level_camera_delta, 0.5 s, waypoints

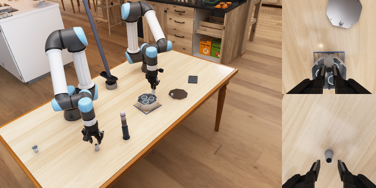R -355 1015 983, 0 100 -1, -97 0 24, 45. L 18 949 1436, 0 100 1, 62 1 -79, 17. Camera 1093, -4 58 82, 100 8 0

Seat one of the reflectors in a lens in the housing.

R500500500500500500500 L480513464499499500495
